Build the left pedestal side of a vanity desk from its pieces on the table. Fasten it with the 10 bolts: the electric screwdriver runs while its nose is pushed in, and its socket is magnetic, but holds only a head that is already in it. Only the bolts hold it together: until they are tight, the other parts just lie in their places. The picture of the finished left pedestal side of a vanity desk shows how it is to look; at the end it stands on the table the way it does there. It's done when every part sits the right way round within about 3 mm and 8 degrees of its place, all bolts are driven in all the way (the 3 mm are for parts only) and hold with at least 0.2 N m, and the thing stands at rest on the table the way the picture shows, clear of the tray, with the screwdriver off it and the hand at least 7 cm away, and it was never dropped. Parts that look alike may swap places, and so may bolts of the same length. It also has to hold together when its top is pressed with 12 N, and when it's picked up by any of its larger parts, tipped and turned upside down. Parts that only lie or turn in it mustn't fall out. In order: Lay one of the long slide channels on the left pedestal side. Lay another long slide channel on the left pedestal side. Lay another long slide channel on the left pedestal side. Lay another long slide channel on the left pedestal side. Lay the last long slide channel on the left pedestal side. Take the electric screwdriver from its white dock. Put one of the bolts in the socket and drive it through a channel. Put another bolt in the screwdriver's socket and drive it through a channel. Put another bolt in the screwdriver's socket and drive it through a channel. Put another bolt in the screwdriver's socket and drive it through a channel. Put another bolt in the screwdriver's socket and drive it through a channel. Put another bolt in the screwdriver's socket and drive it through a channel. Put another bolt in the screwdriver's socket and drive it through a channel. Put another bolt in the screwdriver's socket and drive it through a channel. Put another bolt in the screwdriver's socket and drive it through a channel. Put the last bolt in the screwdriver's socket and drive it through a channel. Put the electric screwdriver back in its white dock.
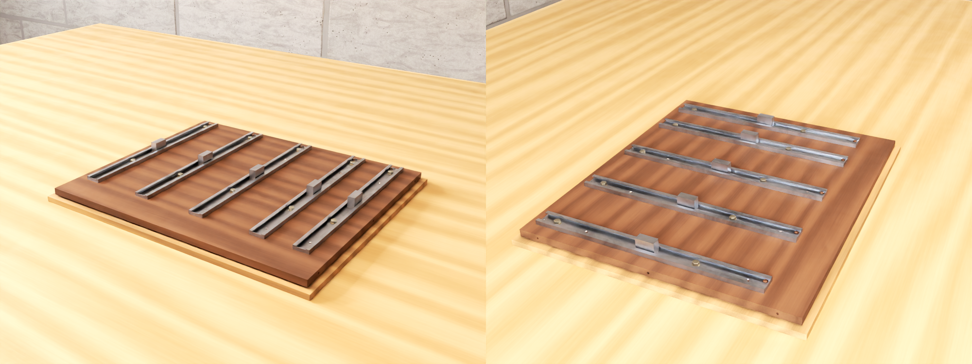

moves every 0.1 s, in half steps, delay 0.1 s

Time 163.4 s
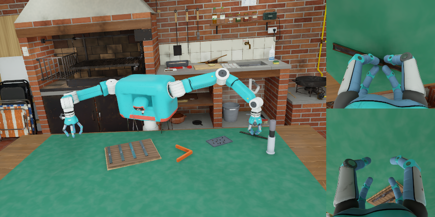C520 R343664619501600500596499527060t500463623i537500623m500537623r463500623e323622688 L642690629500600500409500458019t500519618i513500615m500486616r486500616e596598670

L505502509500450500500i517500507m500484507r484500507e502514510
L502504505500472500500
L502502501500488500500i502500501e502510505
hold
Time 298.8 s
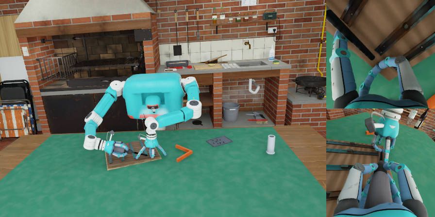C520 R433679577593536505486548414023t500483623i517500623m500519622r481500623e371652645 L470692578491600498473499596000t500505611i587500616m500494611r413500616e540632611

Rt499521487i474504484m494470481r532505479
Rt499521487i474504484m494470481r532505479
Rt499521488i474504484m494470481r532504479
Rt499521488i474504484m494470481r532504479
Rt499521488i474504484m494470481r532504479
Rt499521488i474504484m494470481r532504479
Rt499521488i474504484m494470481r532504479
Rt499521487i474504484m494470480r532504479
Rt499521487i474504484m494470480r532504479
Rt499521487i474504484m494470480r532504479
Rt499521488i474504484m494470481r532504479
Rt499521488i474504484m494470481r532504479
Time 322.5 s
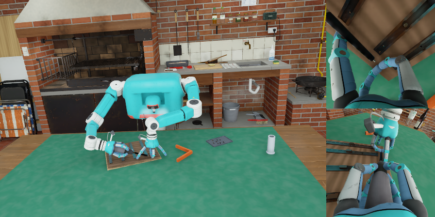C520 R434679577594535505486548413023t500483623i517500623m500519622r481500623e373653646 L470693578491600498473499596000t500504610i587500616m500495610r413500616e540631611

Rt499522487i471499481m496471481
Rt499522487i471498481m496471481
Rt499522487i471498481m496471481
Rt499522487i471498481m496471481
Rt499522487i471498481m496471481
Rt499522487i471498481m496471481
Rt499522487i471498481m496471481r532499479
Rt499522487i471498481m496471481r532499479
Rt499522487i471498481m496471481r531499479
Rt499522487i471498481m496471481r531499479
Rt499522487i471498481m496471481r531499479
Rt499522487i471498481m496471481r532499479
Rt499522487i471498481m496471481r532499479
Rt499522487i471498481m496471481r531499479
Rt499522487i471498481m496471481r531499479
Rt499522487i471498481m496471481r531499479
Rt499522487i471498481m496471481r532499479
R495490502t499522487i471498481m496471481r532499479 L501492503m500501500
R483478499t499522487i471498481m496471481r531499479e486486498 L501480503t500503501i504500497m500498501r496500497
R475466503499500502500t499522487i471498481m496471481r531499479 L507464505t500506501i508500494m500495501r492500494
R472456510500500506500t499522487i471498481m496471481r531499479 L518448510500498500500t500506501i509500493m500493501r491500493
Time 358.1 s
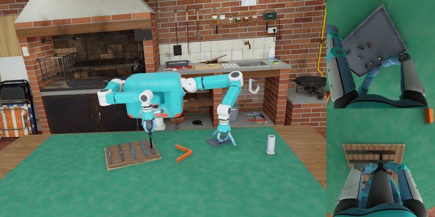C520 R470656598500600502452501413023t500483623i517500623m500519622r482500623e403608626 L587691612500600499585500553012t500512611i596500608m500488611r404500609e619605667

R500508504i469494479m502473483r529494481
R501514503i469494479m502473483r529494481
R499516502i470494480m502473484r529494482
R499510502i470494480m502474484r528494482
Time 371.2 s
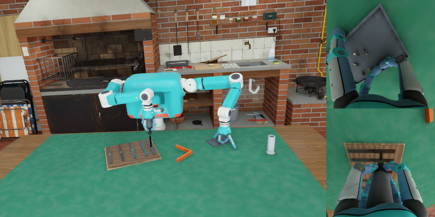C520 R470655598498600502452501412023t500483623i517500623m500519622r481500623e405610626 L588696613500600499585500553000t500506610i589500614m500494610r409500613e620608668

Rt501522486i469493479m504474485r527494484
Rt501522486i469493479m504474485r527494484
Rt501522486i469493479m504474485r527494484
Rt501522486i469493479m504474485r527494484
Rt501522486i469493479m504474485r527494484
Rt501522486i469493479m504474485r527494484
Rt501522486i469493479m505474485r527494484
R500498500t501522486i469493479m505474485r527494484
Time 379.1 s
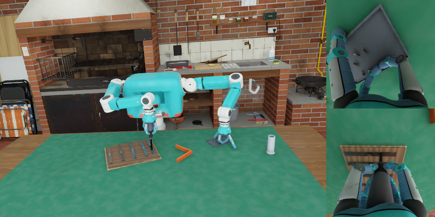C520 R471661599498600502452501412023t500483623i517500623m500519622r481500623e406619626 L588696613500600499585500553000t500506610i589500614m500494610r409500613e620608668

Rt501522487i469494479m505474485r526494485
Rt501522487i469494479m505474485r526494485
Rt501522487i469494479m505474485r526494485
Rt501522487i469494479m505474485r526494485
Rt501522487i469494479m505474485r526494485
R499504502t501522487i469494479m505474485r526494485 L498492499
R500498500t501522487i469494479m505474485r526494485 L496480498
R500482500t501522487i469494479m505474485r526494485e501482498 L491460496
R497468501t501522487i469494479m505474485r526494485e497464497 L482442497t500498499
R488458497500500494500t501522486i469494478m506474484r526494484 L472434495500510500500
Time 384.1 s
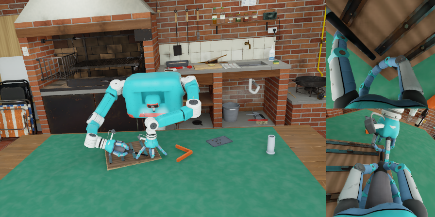C520 R434678578592539504484547413023t500483623i517500623m500519622r481500623e373654647 L470693578491600497473500596000t500505610i587500616m500494611r409500613e539631612

Rt501521487i469494478m506473484r527495484
Rt501521487i469494479m506473484r527495484
Rt501521487i469494479m506473484r527495484
Rt501521487i469494478m506473484r527495484
Rt501521487i469494478m506473484r527495484
Rt501521487i469494478m506473484r527495484
Rt501521487i469494479m506473484r527495484
Rt501521487i469494479m506473484r527495484
Rt501521487i469494479m506473484r527495484
Rt501521487i469494478m506473484r527495484
Rt501521487i469494478m506473484r527495484
Rt501521487i469494479m506473484r527495484
Rt501521487i469494479m506473484r527495484
Rt501521487i469494479m506473484r527495484
Rt501521487i469494479m506473484r527495484
Rt501521487i469494479m506473484r527495484
Rt501522487i469494479m506473484r527495484
Rt501522487i469494479m506473484r527495484
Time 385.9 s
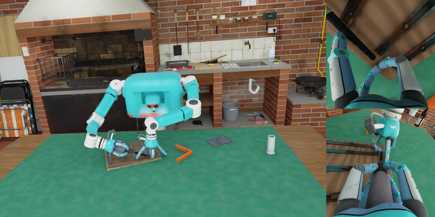C520 R434678578592539504484547413023t500483623i517500623m500519622r481500623e373654647 L470693578491600497473500596000t500505610i587500616m500494611r409500613e539631612

R504498502t501521487i469494479m506473484r527495484
R510500502t501521487i469494479m506473484r527495484
R514502502t501521487i469494479m506473484r527495484
R512502503t501522487i469494479m506473484r527495484
R508502501t501522487i469494479m506473484r527495484
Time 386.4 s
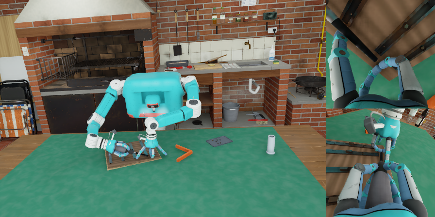C520 R435679578592539504484547413023t500483623i517500623m500519622r481500623e374655647 L470693578491600497473500596000t500505610i587500616m500494611r409500613e539631612

R506502502t501521487i469494479m506473484r527495484
R504500502t501521487i469494479m506473484r527495484
R506500502t501521487i469494479m506473484r527495484
Rt501521487i469494479m506473483r527495484
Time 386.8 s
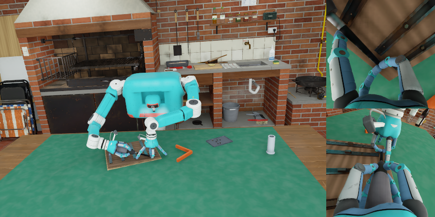C520 R437680578592539504484547413023t500483623i517500623m500519622r481500623e375655647 L470693578491600497473500596000t500505610i587500616m500494611r409500613e539631612

R504500502t501521487i470494480m506473484r527495484
R504498500508502501500t501521487i470494480m506473484r527495484
R505498498523508501500t501521487i470494480m506473484r527495484
R503496497536514502500t501521487i470494480m506473484r527495484
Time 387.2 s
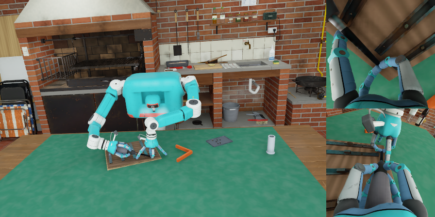C520 R438680578592539504483549415023t500483623i517500623m500519622r481500623e376655647 L470693578491600497473500596000t500505610i587500616m500494611r409500613e539631612

R504496500545518501500t501521487i470494479m506473483r527495483
R504498502549520501500t501521487i470495479m506473483r527495483 L499500502
R502498501551522502500t501521487i470495480m506473483r527495484
R502496501553522503500t501521487i470495480m506473483r527495484
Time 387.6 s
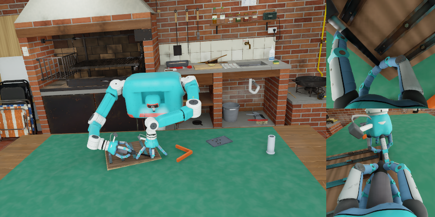C520 R438680577593538505474573436023t500483623i517500622m500519622r481500623e376655646 L470693578492600497473500596000t500505610i587500616m500494611r409500613e539631612

R504496502553522503500t501521488i470495480m506473483r527495484 Lt500499500
R503496503551522502500t501521488i470495480m506473483r527495484
R501498503551522502500t501521488i470495480m506473483r527495484
R501500503551520502500t501521488i470495480m506473483r527495484
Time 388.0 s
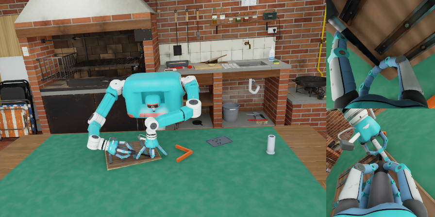C520 R438680577593537504465590474023t500483623i517500623m500519623r481500623e376654646 L470693578492600497473500596000t500505610i587500616m500494611r409500613e539631612

R501498503551520502500t501521488i470495480m506472483r527495484
R503496503549520501500t501521488i470495480m506472483r527495484e488498502
R501496503545520501500t501521488i470495480m506472483r527495484
R501498503539516501500t501521488i470495480m506472483r527495484
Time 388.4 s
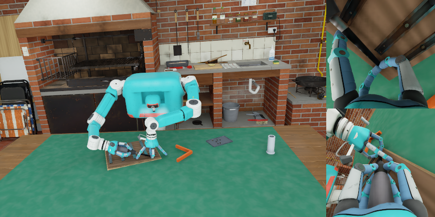C520 R438680577593536504464592515023t500483623i517500623m500519623r481500623e374654646 L470693578492600497473500596000t500505610i587500616m500494611r409500613e539631612

R503496503532514502500t501521488i470495480m506472483r527495484
R503496503510504502500t501521488i470495480m506472483r527495484
R504496506478490502500t501521488i470495480m506472483r527495484
R504496506451480499500t501521488i470495480m506472483r527495484
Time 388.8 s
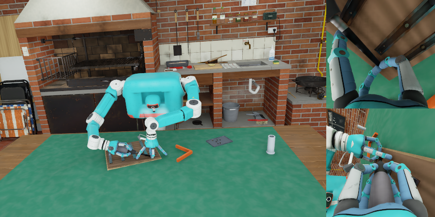C520 R438680578593536503466586538023t500483623i517500623m500519623r481500623e373654647 L470693578492600497473500596000t500505610i587500616m500494611r409500613e539631611

R502496505434474498500t501521488i470495480m506472483r527495484
R500496504429470499500t501521488i470495480m506472483r527495484
R501496503426470500500t501521488i470495480m506472483r527495484
R501498503426470500500t501521488i470495480m506472483r527495484
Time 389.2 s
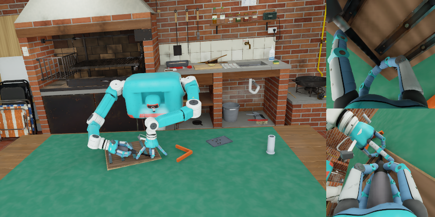C520 R438680578593537504464593490023t500483623i517500623m500519623r481500623e374655648 L470693578492600497473500596000t500505610i587500616m500494610r409500613e539631611

R502496501427468498500t501521488i470495480m506472483r527495484
R502496501429470499500t501521487i470495480m506472482r527495483
R502496501433472500500t501522487i470495480m506472482r527495483e501498498
R500496500444476498500t501522487i470495480m506472483r527495484
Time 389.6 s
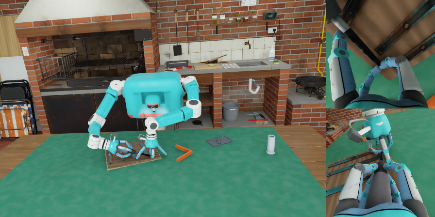C520 R438680578592538504473572436023t500483623i517500623m500519623r481500623e375657648 L470693578491600498473500596000t500505610i587500616m500494610r409500613e539631611

R496494498460484498500t501521487i470495480m506472482r527495483
R492492499476490501500t501521488i470495480m506472483r527495484
R486490498t501521487i469495479m506472482r527495483
R482490497t501522487i469495479m506472482r527495483
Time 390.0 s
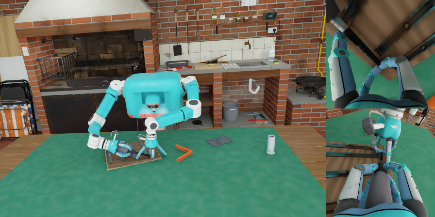C520 R438680578592539504483548414023t500483623i517500623m500519622r481500623e375656647 L470693578491600498473500596000t500505610i587500616m500495610r409500613e539631612

R480492496t501522487i470495479m506472482r527495483 Lt500499500
R484492498t501521488i470495480m506472483r527495484
R501496503t501521488i470495480m506472483r527496484
Rt501521487i469495479m506472482r527496483
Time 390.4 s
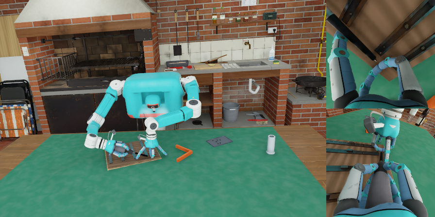C520 R434679577592539504484548414023t500483623i517500623m500519622r481500623e374655647 L470693578491600498473500596000t500504610i587500616m500496609r409500613e539631612

Rt501522486i469495479m506472482r527496483
Rt501522486i469495479m506472482r527496483
Rt501522487i470495480m506472483r527496484
Rt501521488i470495480m506472483r527496484
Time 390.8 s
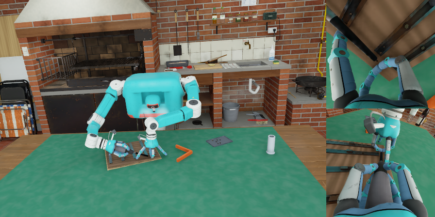C520 R435679578592539504484548414023t500483623i517500623m500519622r481500623e374655647 L470693578491600498473500596000t500504610i587500616m500496610r409500613e539631612

Rt501521488i469495480m506472483r527496484
Rt501521487i469495479m506472482r527496483
Rt501522486i469495479m506472482r527496483
Rt501522487i469495479m506472483r527496484
Rt501522487i469495479m506472483r527496484
Rt501521487i469495479m506472482r527496483
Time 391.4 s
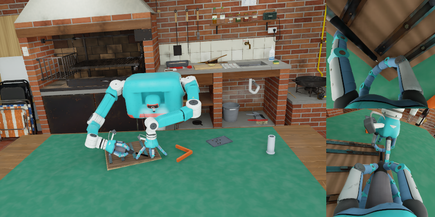C520 R435679578592539504484548414023t500483623i517500623m500519622r481500623e374655647 L470693578491600498473500596000t500504610i587500616m500496610r409500613e539631612

Rt501521487i469495479m506472482r527496483
Rt501522487i469495479m506472482r527496483
Rt501522487i469495479m506472483r527496483
Rt501522487i469495479m506472482r527496483
Rt501521487i469495479m506472482r527496483
Rt501521487i469495479m506472482r527496483
Rt501522487i469495479m506472482r527496483
Rt501522487i469495479m506472483r527496483
Rt501522487i469495479m506472482r527496483
Rt501521487i469495479m506472482r527496483
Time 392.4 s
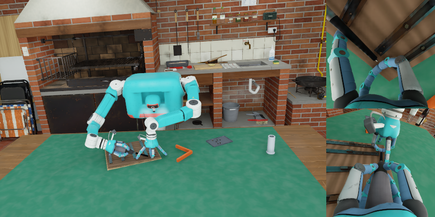C520 R435679578592539504484548414023t500483623i517500623m500519622r481500623e374655647 L470693578492600498473500596000t500504610i587500616m500496610r409500613e539631612

Rt501521487i469495479m506472482r527496483
Rt501522487i469495479m506472482r527496483
Rt501522487i469495479m506472483r527496483
Rt501522487i469495479m506472482r527496483
Rt501521487i469495479m506472482r527496483
Rt501521487i469495479m506472482r527496483
Rt501522487i469495479m506472482r527496483
Rt501522487i469495479m506472483r527496483
Rt501522487i469495479m506472482r527496483
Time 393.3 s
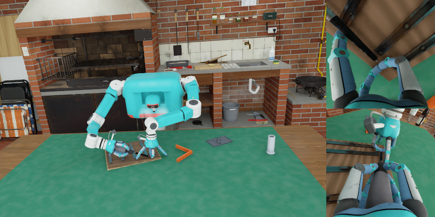C520 R435679578592539504484548414023t500483623i517500623m500519622r481500623e374655647 L470693578491600498473500596000t500504610i587500616m500496610r409500613e539631612

Rt501521487i469495479m506472482r527496483 L499496502
R493488501t501521487i469495479m506472482r527496483 L501488503t500501500i501500499m500500499r499500499
R483476499t501522487i469495479m506472482r527496483 L505476504t500504501i505500496m500496501r497500497
R477462503499500502500t501522487i469495479m506472483r527496483 L514456508t500508501i509500494m500493501
R476456510500500506500t501522487i469495479m506472482r527496483 L523442512500496500500t500508501i509500494m500492502r496500497
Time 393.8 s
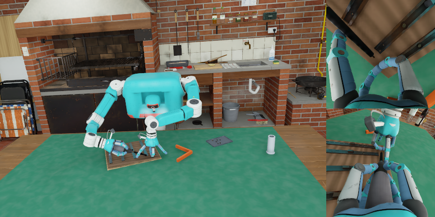C520 R432676577592539504483548414023t500483623i517500623m500519622r481500623e373654647 L471690579492600498473500596000t500506610i589500614m500494610r410500614e540630611

R487452525500500515500t501521487i469495479m506472482r527496483 L542442520502482501500
R507452546499498528500t501521487i469495479m506472482r527496483 L558450526504464500500t500502500r497500497
R528454568499498539500t501522487i469495479m506472482r527496483 L581468534507442499500r497500497
R540452580498500547500t501522487i469495479m506472483r527496483 L599486539507424499500r497500497
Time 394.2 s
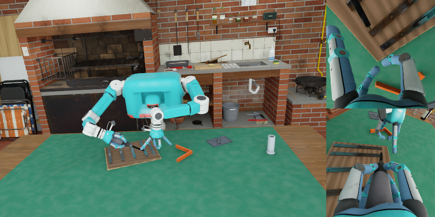C520 R431667584584553505477544413023t500483623i517500623m500519622r481500623e365651650 L481679583492600498455499589012t500513611i595500610m500487611r408500612e551625610

R549452585498500551500t501522487i469495479m506472482r527496483 L609498539507412499500r494500495
R553452585498498551500t501521487i469495478m506472482r527496483 L612504538507410499500i502500498
R552454582499498549500t501521487i469495478m506472482r527496483 L608504538507408499500
R550458577499500549500t501522487i469495479m506472483r527496483 L605500539507408499500r498500498
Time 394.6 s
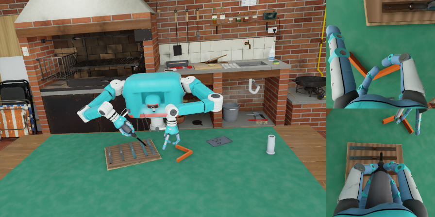C520 R440660600562578504464533413023t500483623i517500623m500519622r481500623e360641648 L502679590494600498414496551012t500513611i595500610m500487611r405500610e573625616

R553460581500500552500t501522487i469495479m506472482r527496483 L603496539507408499500
R555458586500500552500t501522487i469495479m506472482r527496483 L600494540507408499500
R552464584499500549500t501521487i469495478m506472482r527496483e584422444 L598496541505408498500
R543472579499500545500t501521487i469495478m506472482r527496483e584412455 L598498541505408498500r498500498
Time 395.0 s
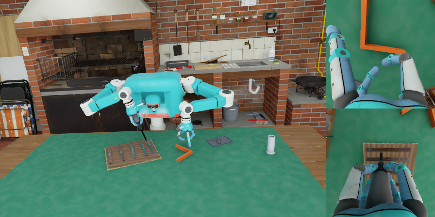C520 R452651620523597503454514412023t500483623i517500623m500519622r481500623e371625636 L527679599496600500403496476012t500513611i595500610m500487611r405500610e593624628

R533486561498500536500t501522487i469495479m506472483r527496484e569420470 L600500542503408497500
R524502540499500523500t501522487i469495479m506472483r527496484e550440484 L602502540503408497500
R513512521500500511500t501522487i469495479m506472483r527496484 L602502540503408497500
R505512509t501521487i469495479m506472482r527496483 L602506540503410497500
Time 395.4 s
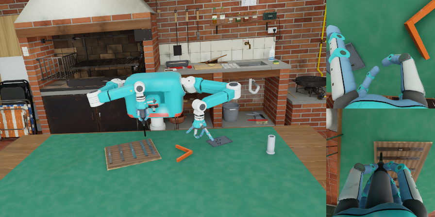C520 R458651631500600502452501412023t500483623i517500623m500519622r481500623e386609629 L549680608498600500441499419012t500513611i595500610m500487611r405500610e609617644

R501506503500500500500t501521487i469495479m506472482r527496483 L596512536501418498500
Rt501522487i469495479m506472483r527496484 L581518529501434498500
Rt501522487i469495479m506472483r527496484 L562528522501456498500
R500496500t501522487i469495479m506472483r527496484 L547538513501476498500
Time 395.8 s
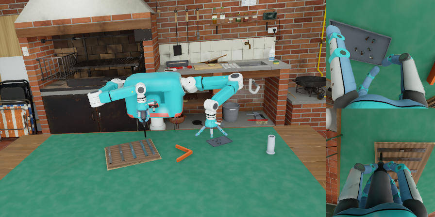C520 R458652632499600502452501412023t500483623i517500623m500519622r481500623e387609628 L569684615499600500493500400012t500513611i595500610m500487611r405500610e617606661

Rt501521487i469495479m506472482r527496483 L528536510
Rt501521487i469495479m506472482r527496483 L516524509
Rt501522487i469495479m506472483r527496484 L507510505500500500500
Rt501522487i469495479m506472483r527496484 L504502502
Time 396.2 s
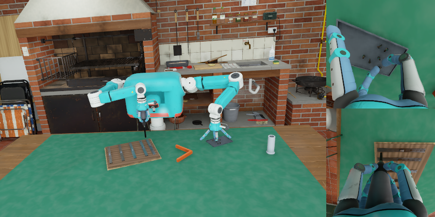C520 R458653631499600502452501412023t500483623i517500623m500519622r481500623e387610628 L574691616500600501500501400012t500513611i595500610m500487611r405500610e618606664

Rt501522487i469495479m506472483r527496484
Rt501521487i469495479m506472483r527496484
Rt501521487i469495479m506472483r527496484 L499496502
Rt501522487i469495479m506472483r527496484
Rt501522487i469495479m506472483r527496484
Rt501522487i469495479m506472483r527496484
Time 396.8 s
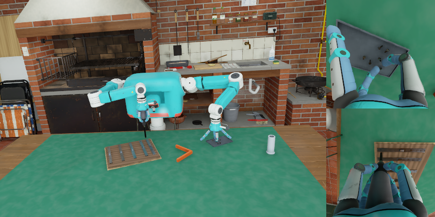C520 R458653631499600502452501412023t500483623i517500623m500519622r481500623e387610628 L574691616500600501500501400012t500513611i595500610m500487611r405500610e618606664

Rt501522487i469495479m506472483r527496484
Rt501522487i469495479m506472483r527496484
Rt501522487i469495479m506472483r527496484
Rt501522487i469495479m506472483r527496484
Rt501522487i469495479m506472483r527496484
Rt501522487i469495479m506472483r527496484
Rt501522487i469495479m506472483r527496484
Rt501522487i469495479m506472483r527496484
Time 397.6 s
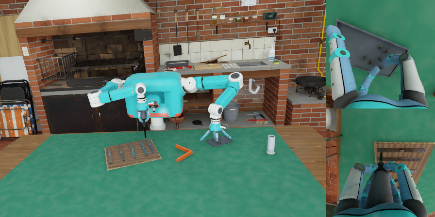C520 R458653631499600502452501412023t500483623i517500623m500519622r481500623e387610628 L574691616500600501500501400012t500513611i595500610m500487611r405500610e618606664

Rt501522487i469495479m506472483r527496484
Rt501522487i469495479m506472483r527496484
Rt501522487i469495479m506472483r527496484
Rt501522487i469495479m506472483r527496484
Rt501522487i469495479m506472483r527496484
Rt501522487i469495479m506472483r527496484
Rt501522487i469495479m506472483r527496484
Rt501522487i469495479m506472483r527496484
Rt501522487i469495479m506472483r527496484
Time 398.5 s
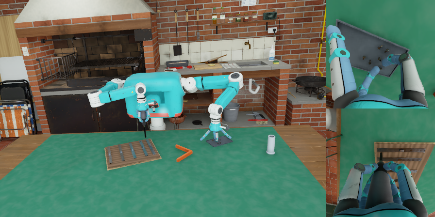C520 R458653631499600502452501412023t500483623i517500623m500519622r481500623e387610628 L574691616500600501500501400012t500513611i595500610m500487611r405500610e618606664

Rt501522487i469495479m506472483r527496484
Rt501522487i469495479m506472483r527496484
Rt501522487i469495479m506472483r527496484
Rt501522487i469495479m506472483r527496484
Rt501522487i469495479m506472483r527496484
R503498503t501522487i469495479m506472483r527496484
R506504507t501522487i469495479m506472483r527496484
R510510508t501522487i469495479m506472483r527496484
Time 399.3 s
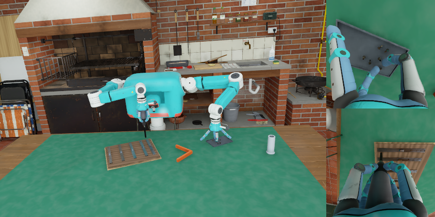C520 R459653631499600502452501412023t500483623i517500623m500519622r481500623e387610628 L574691616500600501500501400012t500513611i595500610m500487611r405500610e618606664

R508510508t501522487i469495479m506472483r527496484
R505508504t501522487i469495479m506472483r527496484
Rt501522487i469495479m506472483r527496484
R501496503t501522487i469495479m506472483r527496484
